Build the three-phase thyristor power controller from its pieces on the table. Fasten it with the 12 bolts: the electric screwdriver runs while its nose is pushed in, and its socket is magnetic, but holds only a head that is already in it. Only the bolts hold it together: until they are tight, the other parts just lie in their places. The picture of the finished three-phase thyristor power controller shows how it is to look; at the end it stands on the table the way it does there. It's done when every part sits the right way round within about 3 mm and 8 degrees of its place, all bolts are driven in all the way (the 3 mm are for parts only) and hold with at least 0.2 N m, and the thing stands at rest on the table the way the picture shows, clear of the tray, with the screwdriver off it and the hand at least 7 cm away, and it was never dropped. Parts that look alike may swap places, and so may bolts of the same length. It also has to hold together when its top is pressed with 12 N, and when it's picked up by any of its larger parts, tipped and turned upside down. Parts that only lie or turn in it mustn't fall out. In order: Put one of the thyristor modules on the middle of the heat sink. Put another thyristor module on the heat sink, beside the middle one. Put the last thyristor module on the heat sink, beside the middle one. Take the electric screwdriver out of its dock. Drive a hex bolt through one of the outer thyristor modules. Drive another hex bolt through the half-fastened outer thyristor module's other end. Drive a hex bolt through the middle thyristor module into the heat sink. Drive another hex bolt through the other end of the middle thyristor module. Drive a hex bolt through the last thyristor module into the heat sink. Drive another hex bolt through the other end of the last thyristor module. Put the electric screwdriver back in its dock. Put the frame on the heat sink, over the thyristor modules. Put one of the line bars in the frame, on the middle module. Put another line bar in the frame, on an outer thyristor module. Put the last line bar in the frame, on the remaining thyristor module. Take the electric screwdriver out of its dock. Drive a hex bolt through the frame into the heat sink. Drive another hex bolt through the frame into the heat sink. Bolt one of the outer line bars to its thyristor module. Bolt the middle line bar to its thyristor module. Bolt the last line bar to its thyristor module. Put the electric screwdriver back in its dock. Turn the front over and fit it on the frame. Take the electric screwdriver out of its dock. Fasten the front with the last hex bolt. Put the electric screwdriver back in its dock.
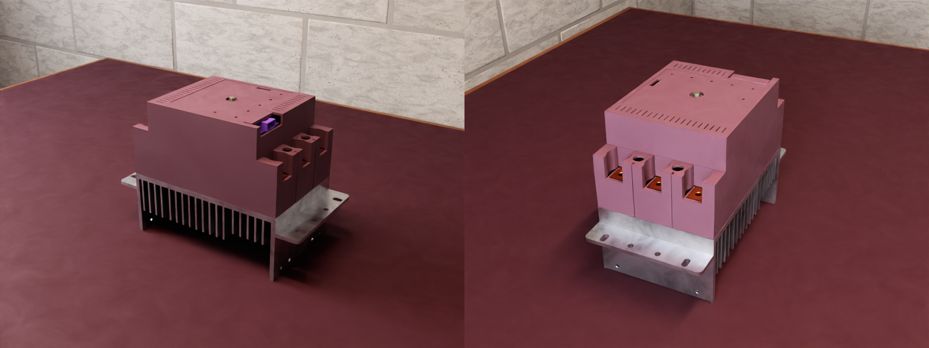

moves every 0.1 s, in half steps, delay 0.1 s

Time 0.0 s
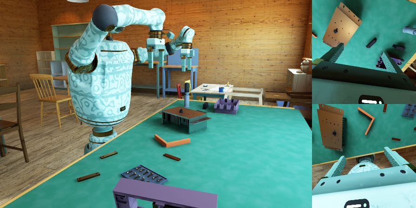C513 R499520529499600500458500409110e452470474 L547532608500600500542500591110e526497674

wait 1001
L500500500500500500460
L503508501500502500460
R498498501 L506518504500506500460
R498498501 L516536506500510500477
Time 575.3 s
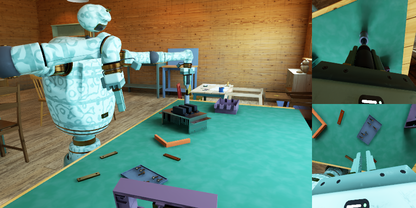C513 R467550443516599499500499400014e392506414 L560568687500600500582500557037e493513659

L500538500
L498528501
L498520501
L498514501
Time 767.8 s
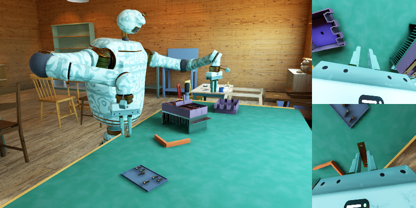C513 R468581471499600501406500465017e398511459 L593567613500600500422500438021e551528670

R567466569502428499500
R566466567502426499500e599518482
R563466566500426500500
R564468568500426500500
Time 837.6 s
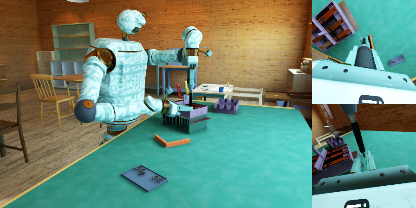C513 R542571523593518533534499406014e429556466 L540540523500600500493500400037e542508592

R486498493503500501500
R477498482508502508500
R470502470516506517500
R467512453528510529500 L498486501
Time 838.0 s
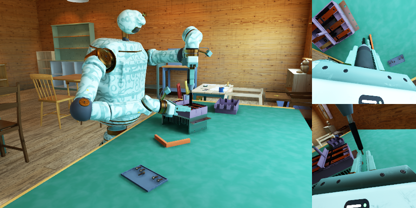C513 R538571520592521533532505405014e426554465 L541540523500600500493500400037e542508591

R468520440537512541503e475424463 L497474503
R467522434541518545500 L495460509
R468526431543524549495 L493450520
R466526432544526551500 L486454539
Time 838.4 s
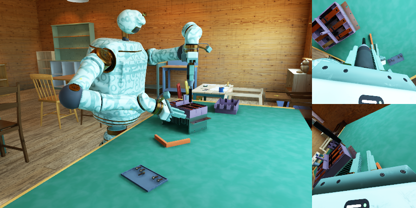C513 R530576506587539530514540409016e420539458 L540534524500600500493500400037e542504592

R466526432541530550500 L481468558
R467526429538534549500 L478484575e537472571
R467526429538538549500 L473494585
R467524427536542548500e490470498 L471502591
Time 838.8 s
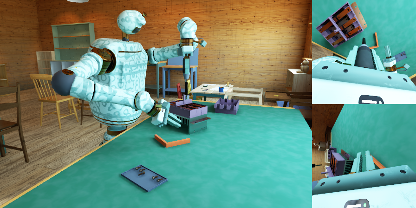C513 R523582491575561526473564428012e416526455 L536529538500600499493499400037e548497603

R469524428533544547500 L471508591
R469526428530546546500 L471518591
R467528429528548545500 L472528588
R467524427525552544500 L472530586
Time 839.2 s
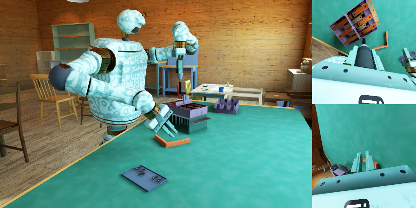C513 R515587474559578521431562463012e414521454 L530532557500600499493499400037e555496620

R467522427521554543500 L471528584
R466522425518556542500 L473530575503502503500
R466524425515558539500 L480534561
R466524425510560539500 L487536540
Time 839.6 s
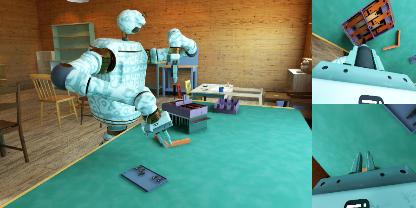C513 R508592458539591515408538506012e416521454 L525539574499600500492500400037e558500635

R467520427506562539500 L491534524
R466520425502564536500 L494530511
R465522428500562535500 L497526503
R467518434496556530500e536500498 L498518501
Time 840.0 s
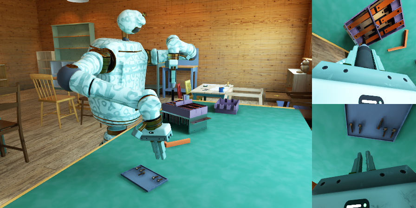C513 R500597442517598507415511551012e422522453 L524547579499600500492500400037e559506640

R472514445493548525500 L499510503
R479508461494534518500
R488504477496520511500
R495502489
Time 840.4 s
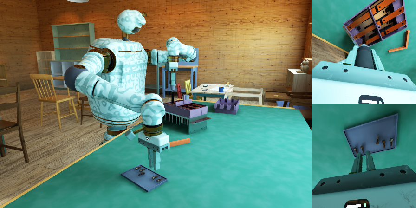C513 R495600431502600502434500576012e428522453 L524549579499600500492500400037e559508640

hold
R498500501498500501500
hold
R500498500
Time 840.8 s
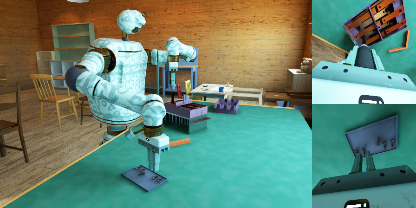C513 R494600431500600501436500577012e429522453 L523549579499600500492500400037e559508640

hold
hold
hold
hold
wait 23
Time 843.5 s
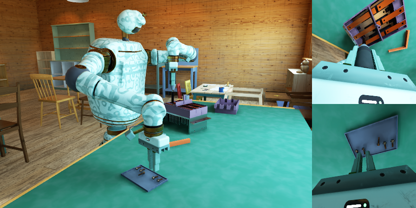C513 R495600430500600501436500577012e429522453 L523549579499600500492500400037e559508640

hold
hold
hold
hold
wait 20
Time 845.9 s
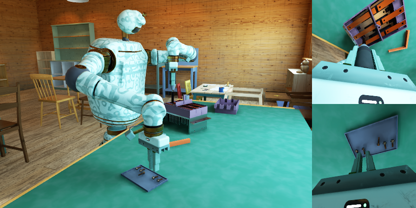C513 R495600430500600501436500577012e429522453 L523549579499600500492500400037e559508640

hold
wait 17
L498498501
R501504502 L498500501
R503510503 L499504503
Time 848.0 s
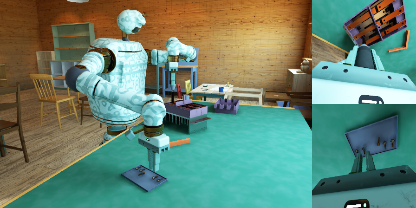C513 R495600430500600501436500577012e429522453 L523549579499600500492500400037e559508640

R506518504 L499508503
R507524506 L500512500
R505524507 L500514500
R504522505 L500514500
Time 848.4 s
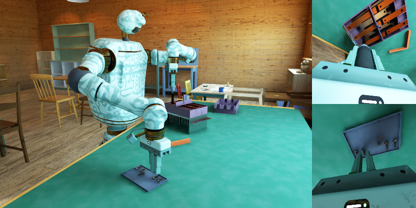C513 R496604431500600501436500577012e431524453 L524551579499600500492500400037e559510641

R501518502 L498510501
R500512500 L498506501
R500506500 L498504501
R498502501 L499502503
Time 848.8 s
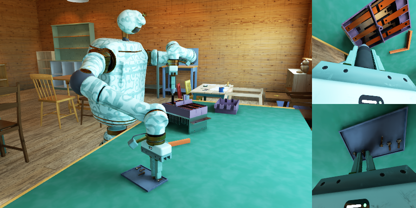C513 R497609432500600501436500577012e433526454 L524554579499600500492500400037e559513641

R498500501
R498500501
R498500501500502500488
L500498500
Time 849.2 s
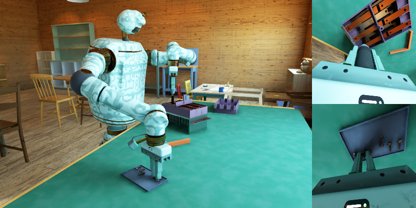C513 R496609432500600501436500577012e433526454 L523555579499600500492500400037e559513641

hold
R500498500
L498498501
hold
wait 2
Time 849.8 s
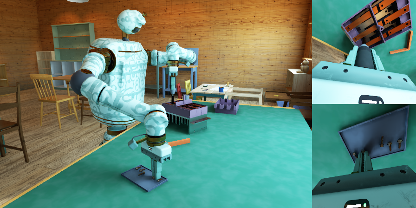C513 R497609432500600501437500577004e433526454 L524555579499600500492500400037e559514641

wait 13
L500500500
L500504500
L498508501
L498510501
L498510501
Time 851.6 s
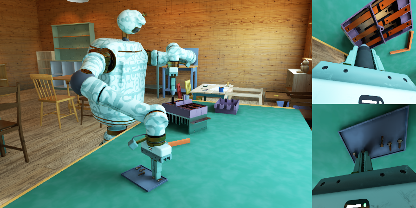C513 R497609432500600501437500577004e433526454 L524557579499600501492500400037e559515641

L498508501
L500508500
L500510500
hold
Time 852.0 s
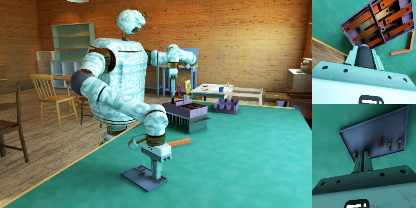C513 R496609432501600501437500577004e433526454 L523558579499600501492501400037e559516641

hold
L498506501
hold
L500508500
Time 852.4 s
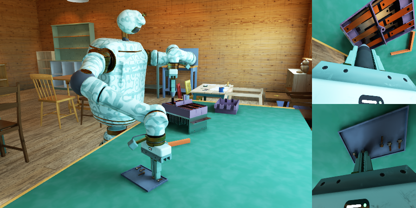C513 R496609432500600501437500577004e433526454 L523559579499600501492501400037e559516641

hold
hold
hold
L498508501
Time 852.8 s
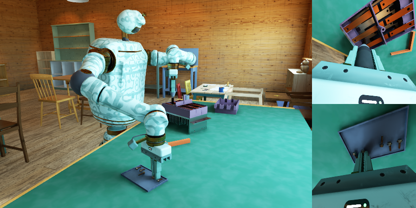C513 R496609432500600501437500577004e433526454 L524559579499600501492501400037e559517641

hold
hold
L500508500
hold
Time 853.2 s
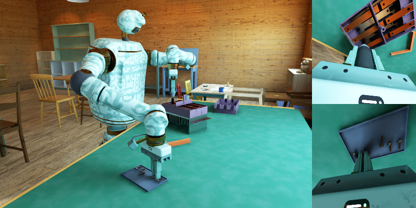C513 R496609432500600501437500577004e433526454 L523559579499600501492501400037e559517641

hold
hold
L498508501
hold
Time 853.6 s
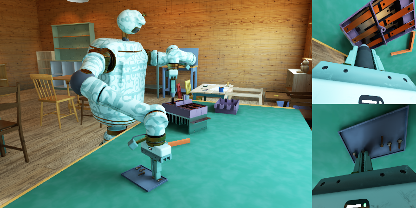C513 R496609432500600501437500577004e433526454 L524560579499600501492501400037e559517641

L500508500
L500508500
hold
hold
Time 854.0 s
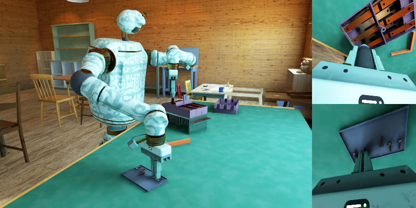C513 R496609432501600501437500577004e433526454 L524560579499600501492501400037e559517641

L498508501
hold
L500508500
hold
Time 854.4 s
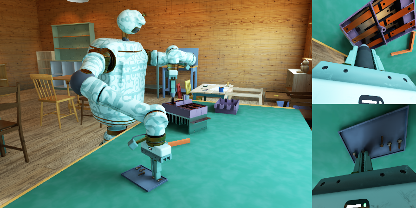C513 R496609432500600501437500577004e433526454 L523560579499600501492501400037e559517641

L500508500
hold
L498508501
hold
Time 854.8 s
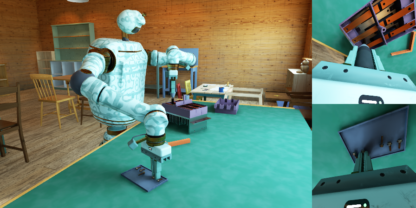C513 R496609432501600501437500577004e433526454 L524560579499600501492501400037e559518641

hold
L500508500
hold
L500508500
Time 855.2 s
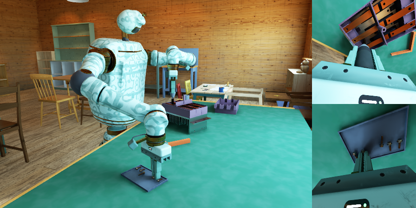C513 R496609432501600501437500577004e433526454 L523560579499600501492501400037e559518641

hold
hold
hold
hold
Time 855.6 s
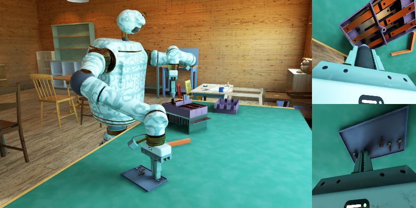C513 R496609432501600501437500577004e433526454 L523560579499600501492501400037e559518641

L500510500
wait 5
Le495356513
hold
L503510501498498501500
hold
